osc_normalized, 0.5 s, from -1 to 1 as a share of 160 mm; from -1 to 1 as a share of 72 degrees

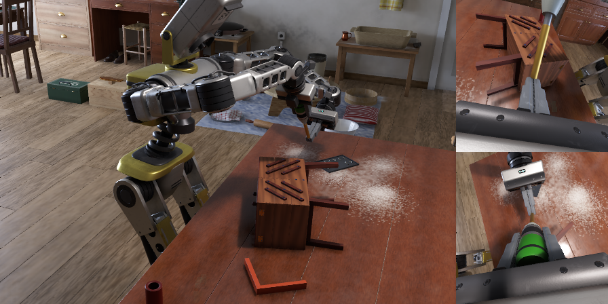R 401 137 314, 0 59 -81, 100 0 0, 37. L 402 232 190, 0 -90 -44, -100 0 0, 1. Base. Camera 987 -1352 885, -45 79 -41, 86 50 2

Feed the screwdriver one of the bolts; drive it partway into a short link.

[0.004, -0.020, 0.029, 0.000, 0.000, 0.000, 1.00, 0.000, 0.000, 0.000, 0.000, 0.000, 0.000, 1.00, 0.000, 0.000, 0.000]
